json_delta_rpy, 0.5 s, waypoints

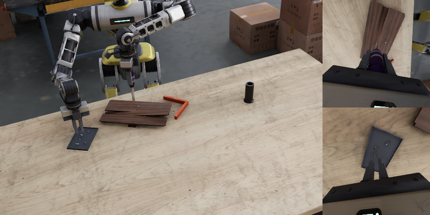R 555 -229 57, 7 -1 -100, -29 96 -3, 13. L 436 18 209, 0 0 -100, -98 21 0, 33. Base. Camera 1942 86 1139, -81 3 -59, 9 99 -7

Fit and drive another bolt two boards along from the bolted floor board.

{"right": {"position": {"x": 6.5, "y": -5.1, "z": -27.5}, "rotation": {"roll": 1.9, "pitch": 0.0, "yaw": -4.5}, "grip": 0.11}, "left": {"position": {"x": -0.1, "y": 0.2, "z": 0.8}, "grip": 0.14}}
